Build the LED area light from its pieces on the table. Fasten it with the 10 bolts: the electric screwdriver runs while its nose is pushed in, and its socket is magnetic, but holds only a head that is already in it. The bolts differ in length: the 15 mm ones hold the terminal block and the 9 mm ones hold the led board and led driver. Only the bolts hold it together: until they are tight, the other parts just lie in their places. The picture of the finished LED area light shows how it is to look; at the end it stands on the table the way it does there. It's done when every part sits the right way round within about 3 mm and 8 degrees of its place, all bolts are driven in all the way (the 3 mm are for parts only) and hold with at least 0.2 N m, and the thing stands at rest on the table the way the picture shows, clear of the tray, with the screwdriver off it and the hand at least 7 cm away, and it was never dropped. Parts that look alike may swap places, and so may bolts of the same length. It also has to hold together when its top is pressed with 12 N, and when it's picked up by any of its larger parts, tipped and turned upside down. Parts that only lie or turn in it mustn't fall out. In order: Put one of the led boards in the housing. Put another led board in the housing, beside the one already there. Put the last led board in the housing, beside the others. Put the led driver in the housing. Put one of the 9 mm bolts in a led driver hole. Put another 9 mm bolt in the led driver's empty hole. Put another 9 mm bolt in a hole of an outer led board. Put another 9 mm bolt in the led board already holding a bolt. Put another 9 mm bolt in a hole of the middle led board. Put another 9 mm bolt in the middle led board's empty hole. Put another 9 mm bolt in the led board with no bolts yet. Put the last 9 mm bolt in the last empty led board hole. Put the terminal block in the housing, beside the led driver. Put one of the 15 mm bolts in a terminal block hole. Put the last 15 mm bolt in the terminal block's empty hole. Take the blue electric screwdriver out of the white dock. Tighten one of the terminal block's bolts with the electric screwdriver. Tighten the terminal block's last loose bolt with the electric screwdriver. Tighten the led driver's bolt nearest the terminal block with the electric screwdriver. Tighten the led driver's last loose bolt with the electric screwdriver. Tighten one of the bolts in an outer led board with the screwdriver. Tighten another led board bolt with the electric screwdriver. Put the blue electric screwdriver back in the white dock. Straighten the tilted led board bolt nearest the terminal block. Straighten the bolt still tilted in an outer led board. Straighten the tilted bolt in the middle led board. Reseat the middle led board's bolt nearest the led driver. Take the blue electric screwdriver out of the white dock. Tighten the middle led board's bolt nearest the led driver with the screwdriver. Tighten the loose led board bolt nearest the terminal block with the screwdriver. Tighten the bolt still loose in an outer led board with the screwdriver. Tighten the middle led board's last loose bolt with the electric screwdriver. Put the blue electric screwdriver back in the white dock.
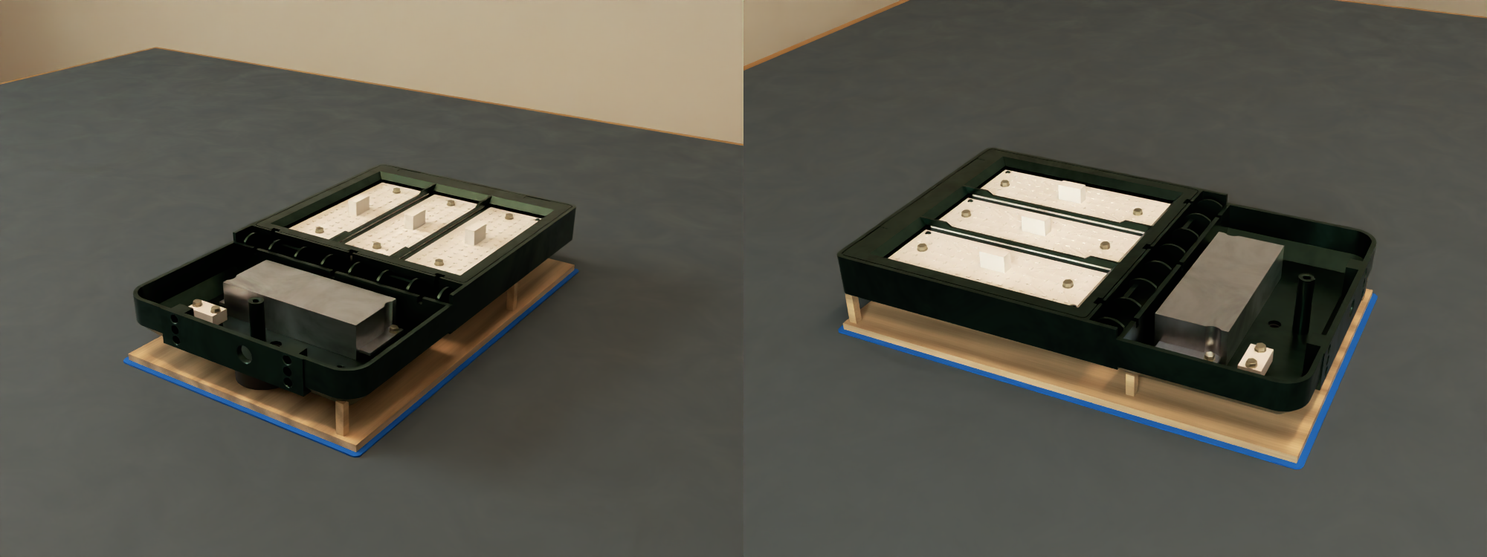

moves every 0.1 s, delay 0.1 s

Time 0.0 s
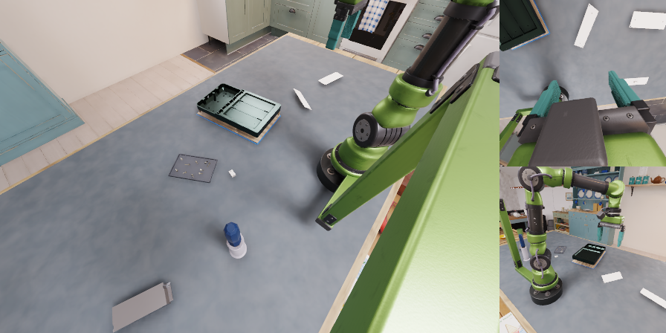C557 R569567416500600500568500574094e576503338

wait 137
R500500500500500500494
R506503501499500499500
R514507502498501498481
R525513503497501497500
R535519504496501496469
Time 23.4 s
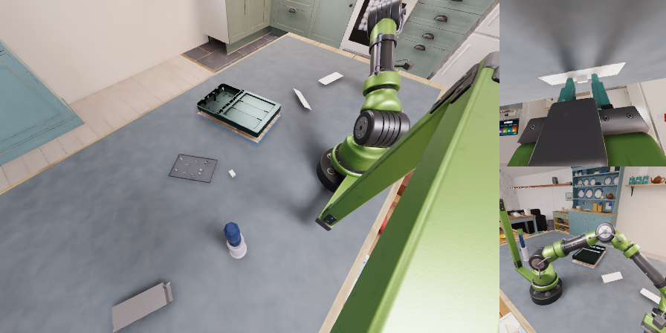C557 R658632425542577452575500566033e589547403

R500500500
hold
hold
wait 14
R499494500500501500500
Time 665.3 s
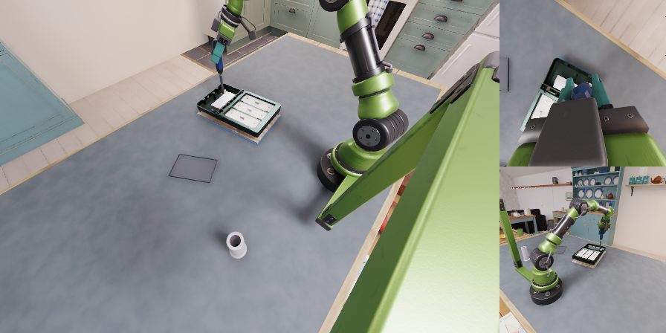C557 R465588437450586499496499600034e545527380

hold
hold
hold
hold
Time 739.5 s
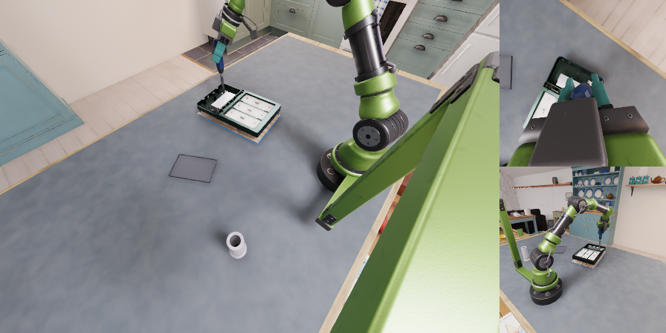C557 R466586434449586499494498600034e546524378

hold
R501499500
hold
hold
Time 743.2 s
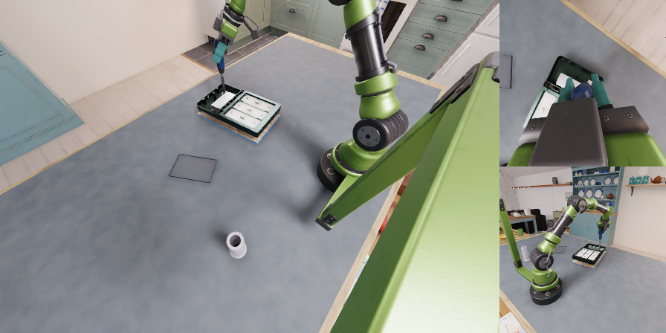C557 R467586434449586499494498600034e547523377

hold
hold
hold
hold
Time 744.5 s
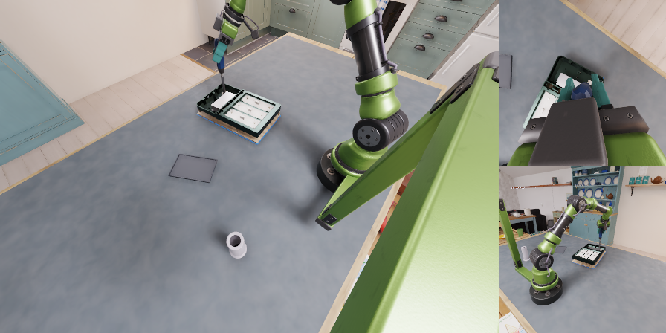C557 R467586434449586499494498600034e547523377

hold
hold
hold
hold
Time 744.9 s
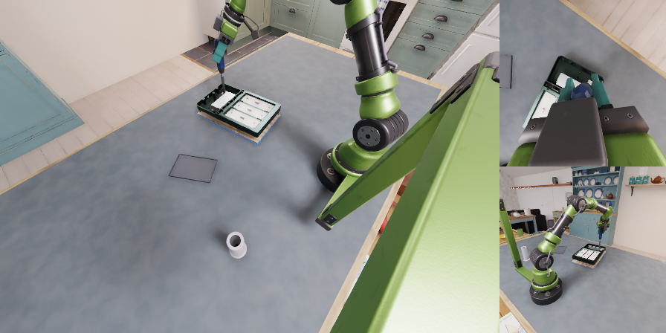C557 R467586434449586499494498600034e547523377

hold
hold
hold
hold
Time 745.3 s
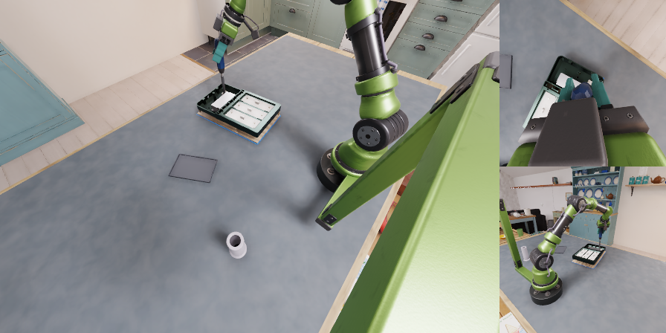C557 R467586434449586499494498600034e547523377

hold
hold
hold
hold
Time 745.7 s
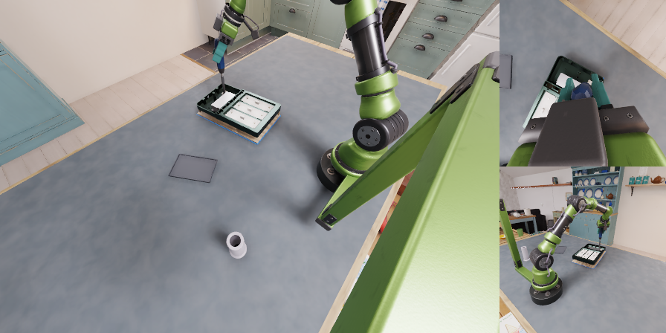C557 R467586434449586499494498600034e547523377

hold
hold
hold
hold
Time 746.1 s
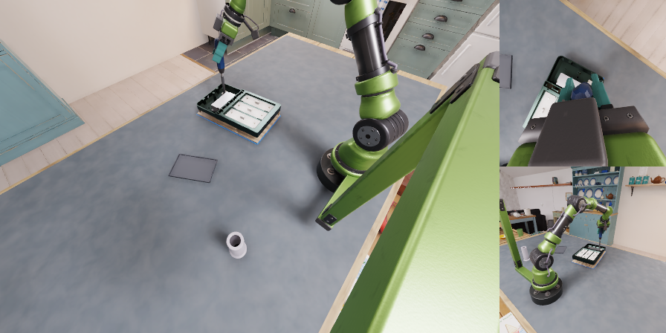C557 R467586434449586499494498600034e547523377

hold
hold
hold
hold
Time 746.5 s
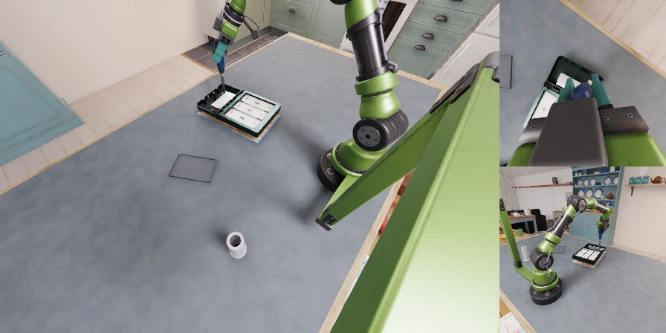C557 R467586434449586499494498600034e547523377

hold
hold
hold
hold
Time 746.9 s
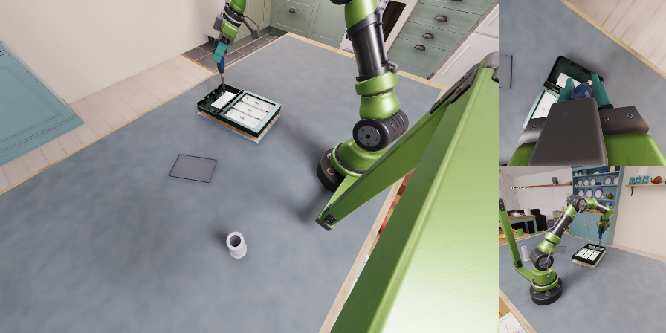C557 R467586434449586499494498600034e547523377

hold
hold
hold
hold
hold
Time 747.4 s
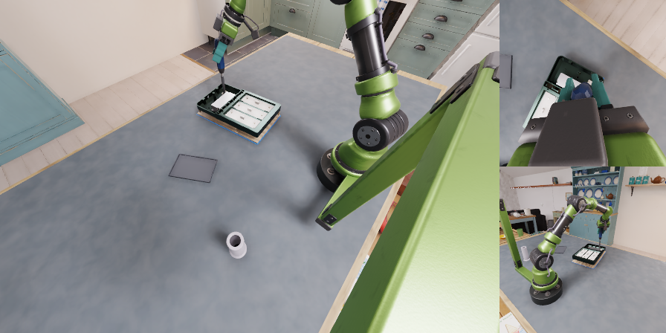C557 R467586434449586499494498600034e547523377

hold
hold
hold
hold
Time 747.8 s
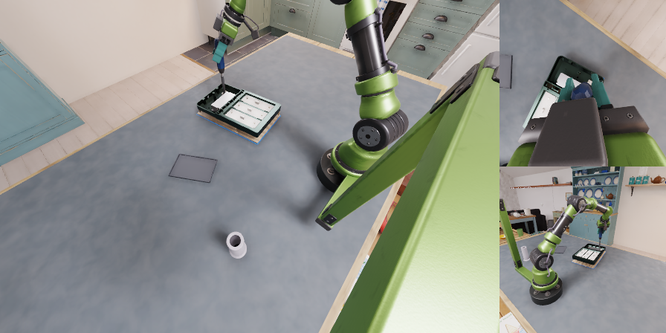C557 R467586434449586499494498600034e547523377

hold
hold
hold
hold
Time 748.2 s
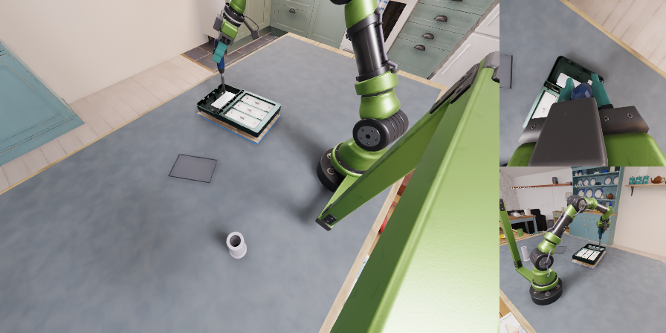C557 R467586434449586499494498600034e547523377

hold
hold
hold
hold
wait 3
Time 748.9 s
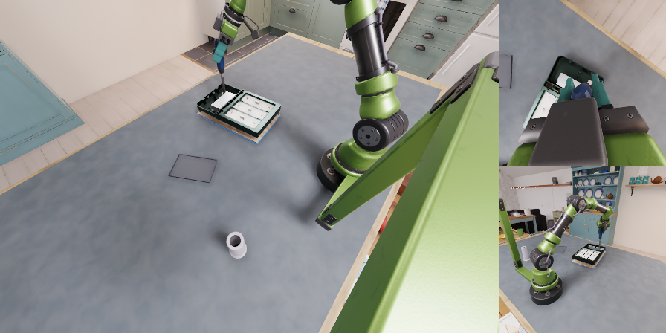C557 R467586434449586499494498600034e547523377

hold
hold
hold
hold
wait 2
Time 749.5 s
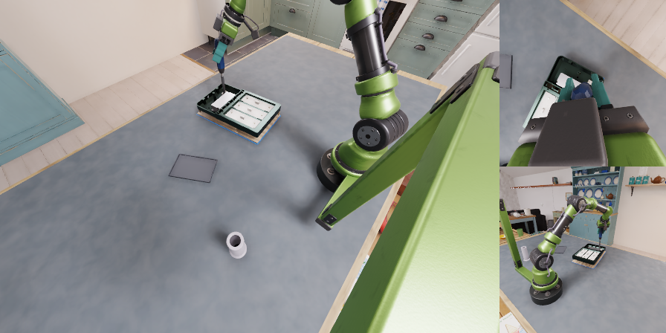C557 R467586434449586499494498600034e547523377

hold
hold
hold
hold
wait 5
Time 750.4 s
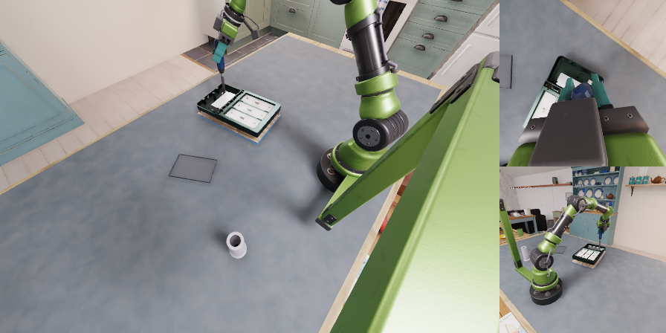C557 R467586434449586499494498600034e547523377

R500499500
R498497502
R499494504
R501492505
R504492505
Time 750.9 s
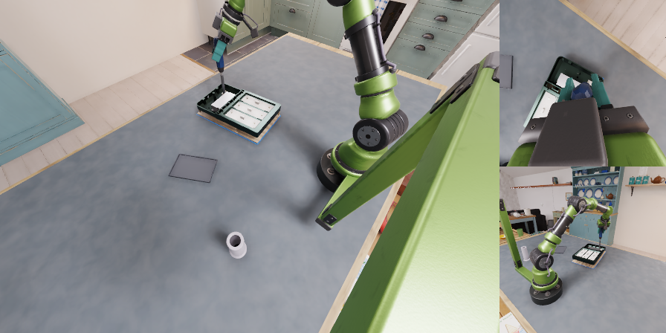C557 R466585434449586499494498600034e547524378

R507494504
R509495503
R510497502
R510498502
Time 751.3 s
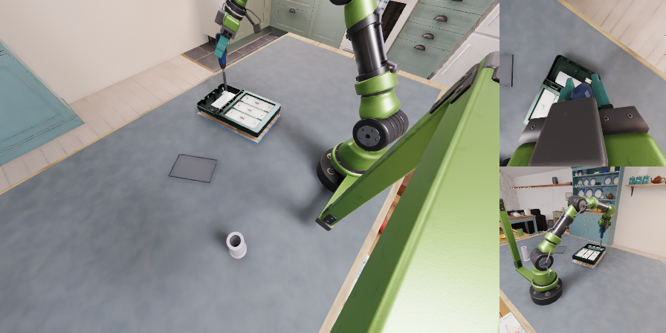C557 R469583436449586499494498600034e548523378

R510498502
hold
R502499500
hold
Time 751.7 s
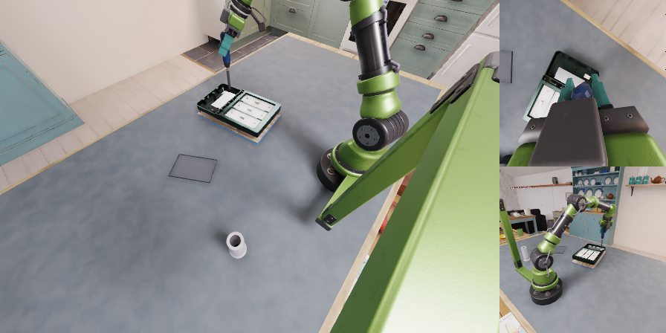C557 R473582437449586499494498600034e550522377

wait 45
R500500500
R500503500
R500505500
R500506500
R500505500
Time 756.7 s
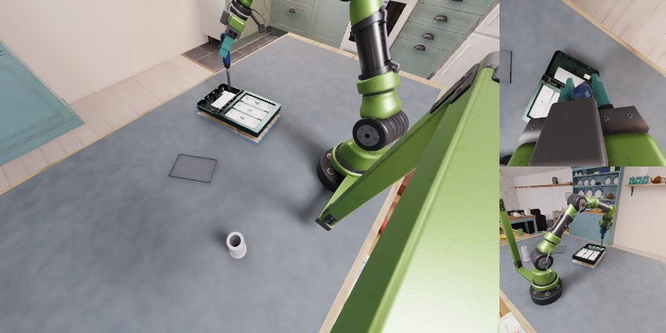C557 R473584437449586499494498600034e550522378

R500505499
R499505498
R498505498
R498505498
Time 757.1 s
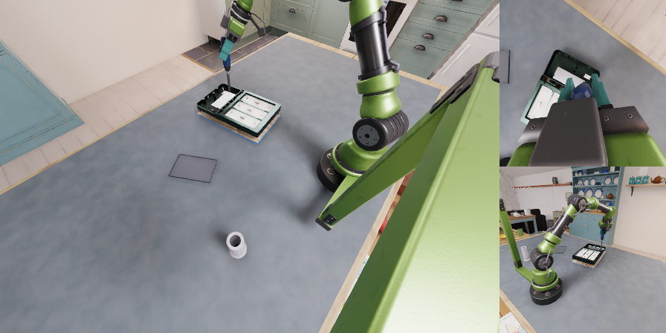C557 R473586436449586499494498600034e550522378

R499504499
R500503499
R501503499
R501504499
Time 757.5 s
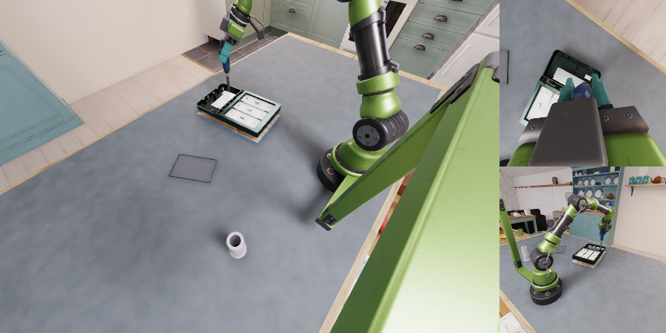C557 R472587436449586499494498600034e550522378

hold
R500504500
hold
hold
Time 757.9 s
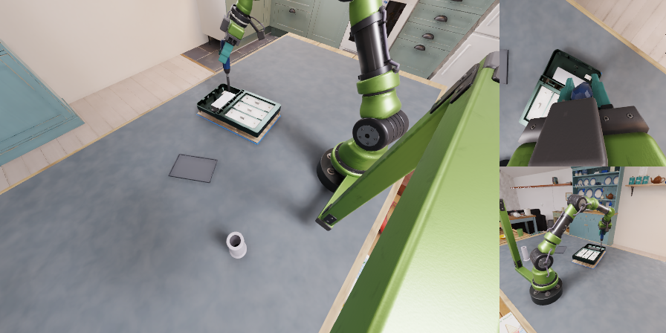C557 R472588436449586499494498600034e550522378

hold
hold
hold
R500504499
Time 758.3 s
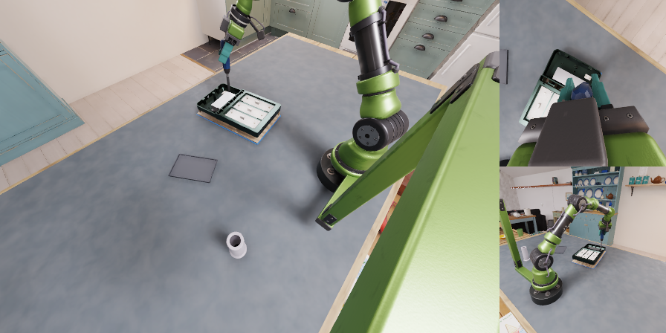C557 R472588436449586499494498600034e550522378

hold
R500504500
hold
R500504499
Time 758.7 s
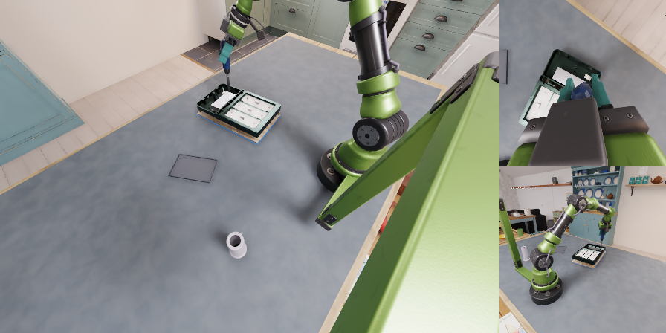C557 R472588436449586499494498600034e550522378

hold
hold
hold
R500505499
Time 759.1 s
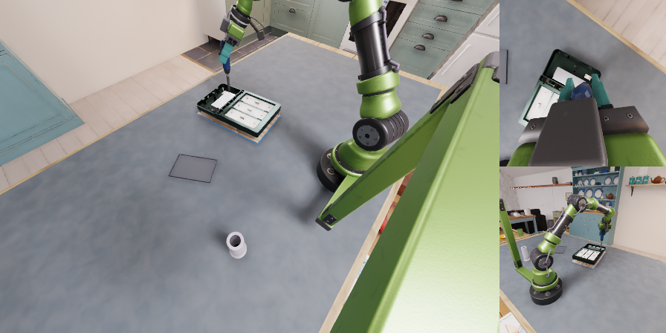C557 R472588436450586499494497600034e550522378

hold
hold
R499504499499500501500
R499505500
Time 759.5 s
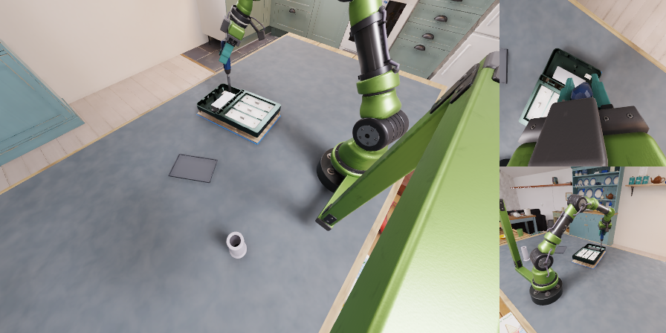C557 R472588436450587499494498600034e550522378

R500505501
hold
hold
hold
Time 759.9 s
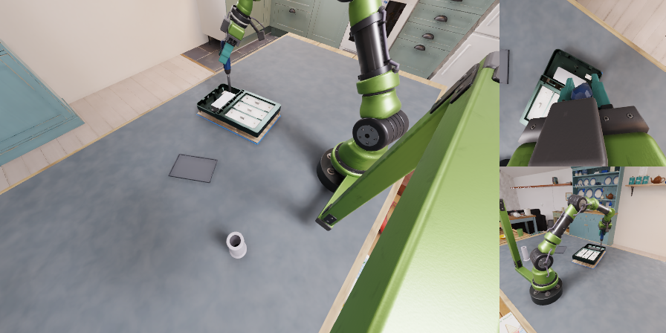C557 R472588436449586498494499600033e550522378

R499502501
R499503501
R500503501
R500503501
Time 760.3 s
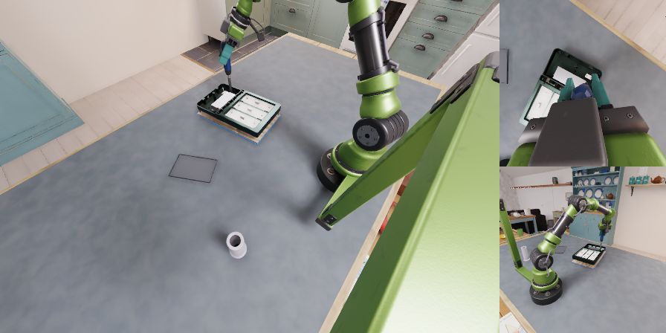C557 R472589436450586498494499600034e550523378

hold
R499504500
hold
hold
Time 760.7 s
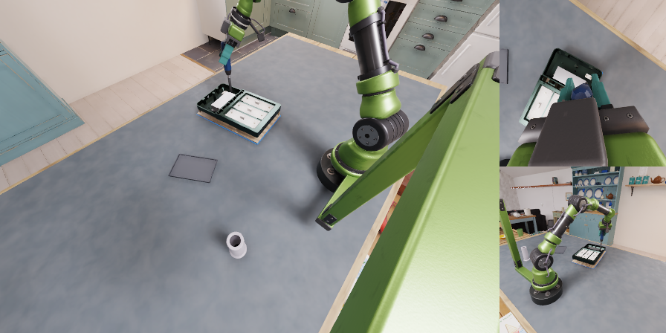C557 R472589436450586498494499600034e550523378

R500503501
hold
hold
R500503500
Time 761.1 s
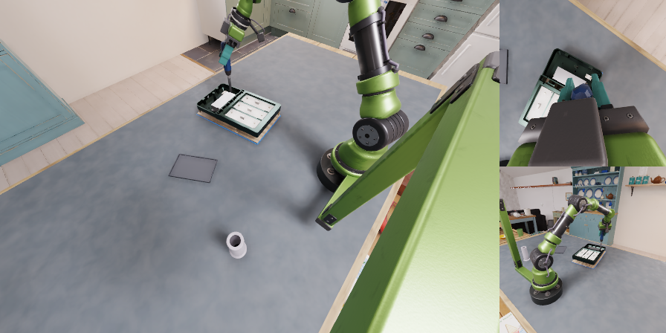C557 R472589436449586498494499600034e550523378

hold
R499503500
hold
R500504500
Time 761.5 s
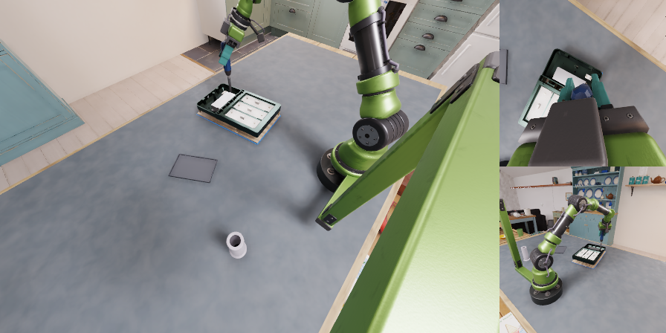C557 R472589436449586498494498600034e550523378

hold
R499503500
hold
R500504500
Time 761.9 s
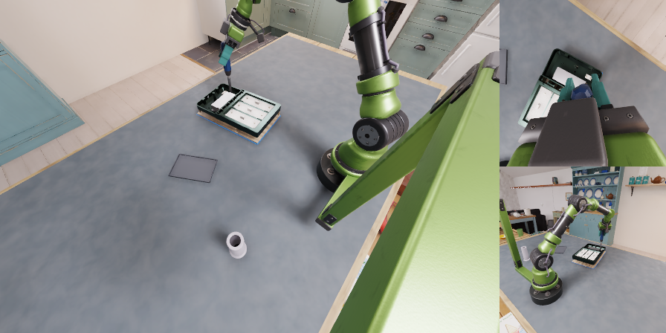C557 R472589436449586499494498600034e549523378

hold
hold
hold
R501504500
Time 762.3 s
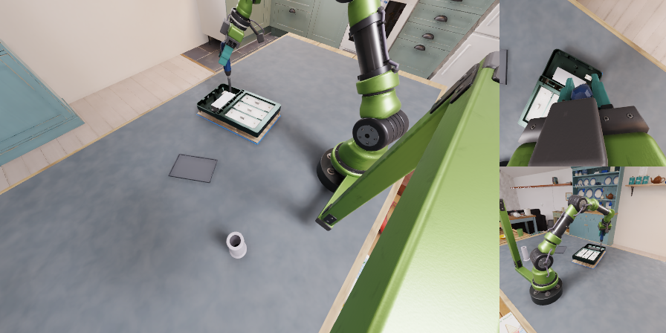C557 R472590436449586499494498600034e550523378

hold
hold
hold
hold
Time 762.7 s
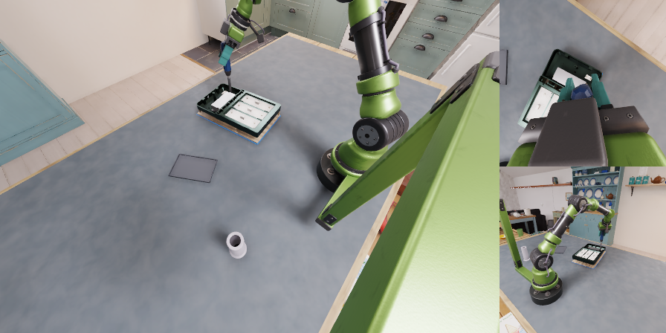C557 R472590436449586499494498600034e550523378

hold
hold
hold
hold
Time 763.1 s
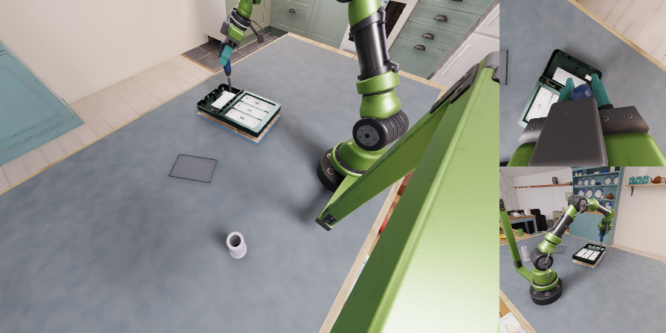C557 R472590436449586498494498600034e550523378

R501504501
hold
hold
hold
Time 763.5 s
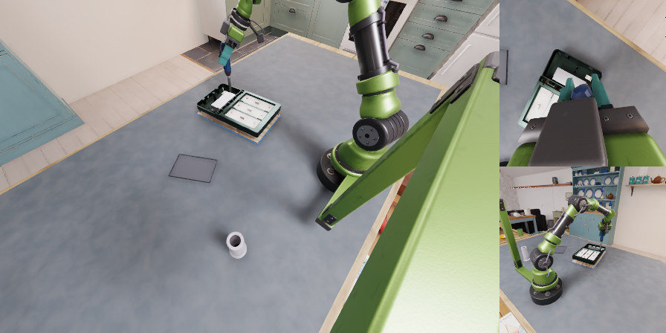C557 R472590436449586498494498600034e550523378

hold
hold
hold
hold
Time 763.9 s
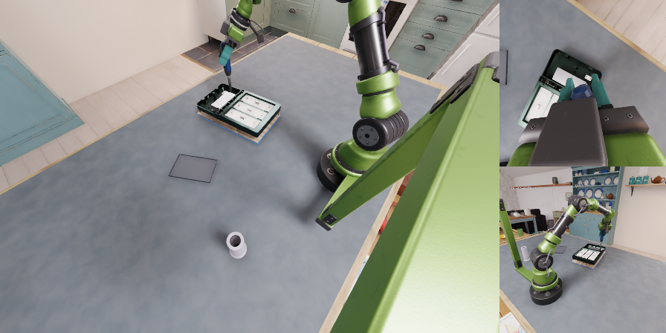C557 R472590436449586498494498600034e550523378

hold
hold
hold
hold
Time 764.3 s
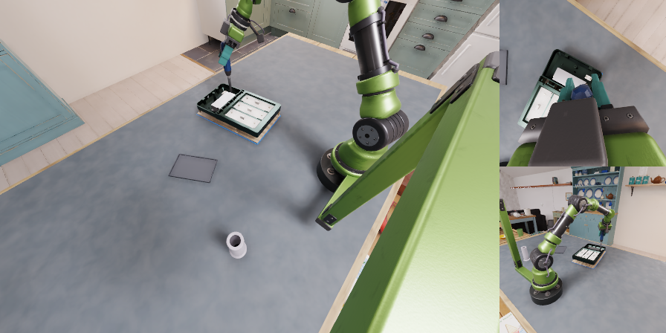C557 R472590436449586498494498600034e550523378

hold
hold
hold
hold
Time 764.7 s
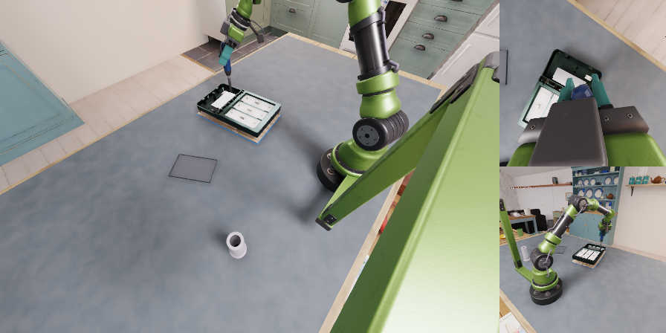C557 R472590436449586498494498600034e550523378

hold
hold
hold
hold
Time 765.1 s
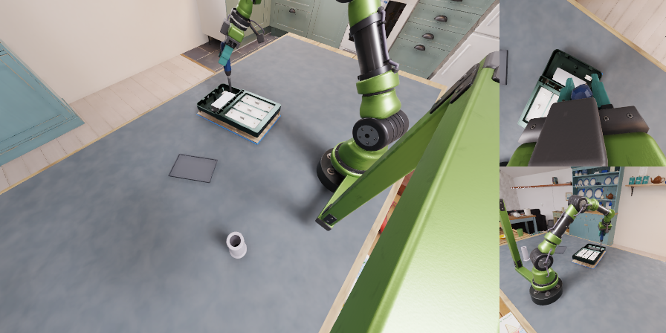C557 R472590436449586498494498600034e550523378

hold
hold
hold
hold
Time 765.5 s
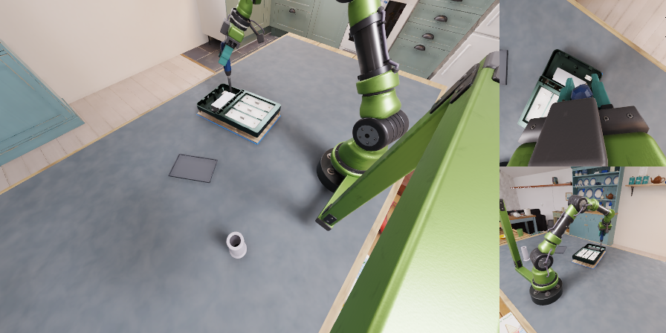C557 R472590436449586498494498600034e550523378

hold
hold
hold
hold
